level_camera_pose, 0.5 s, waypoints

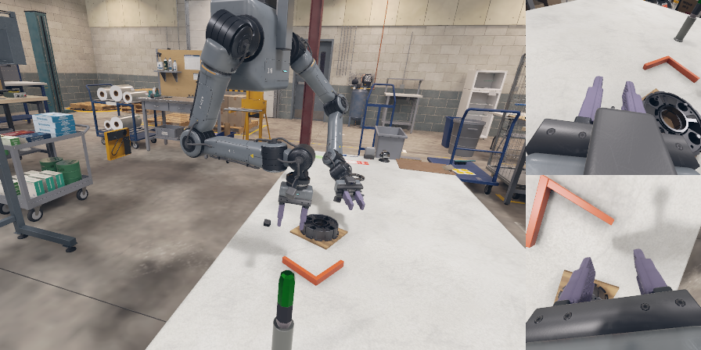R 101 433 774, -8 100 -2, -99 -8 12, 56. L 354 443 935, 8 27 -96, -100 1 -8, 31. Base. Camera 549, 1 34 94, 100 -4 0
R525608443492600498401492512056 L588611484508527404400501492031 B500500500

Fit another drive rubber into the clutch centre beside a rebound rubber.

R510608418485599496410488542056 B499500500
